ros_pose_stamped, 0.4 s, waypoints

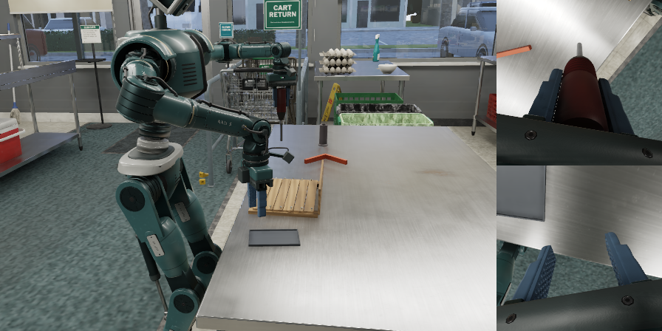R 374 -335 151, 0 0 -100, 50 -87 0, 56. L 364 389 286, 0 0 -100, -93 -36 0, 37. Base. Camera 547 -1415 631, -17 93 -32, 99 17 -2
right_pose: {position: {x: 0.3745, y: -0.3346, z: 0.1512}, orientation: {x: -0.966, y: -0.257, z: -0.001, w: 0.001}}
right_gripper: {position: 0.0560}
left_pose: {position: {x: 0.3645, y: 0.3889, z: 0.2863}, orientation: {x: -0.823, y: 0.567, z: 0.000, w: 0.000}}
left_gripper: {position: 0.0373}
base: {forward: 0.0000, left: 0.0000, turn_left: 0.000}

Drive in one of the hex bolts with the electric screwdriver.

right_pose: {position: {x: 0.3746, y: -0.3347, z: 0.1510}, orientation: {x: -0.966, y: -0.257, z: -0.002, w: 0.001}}
left_pose: {position: {x: 0.3646, y: 0.3886, z: 0.2877}, orientation: {x: -0.823, y: 0.567, z: 0.000, w: 0.000}}
left_gripper: {position: 0.0000}
base: {forward: 0.0054, left: -0.0469, turn_left: 0.028}
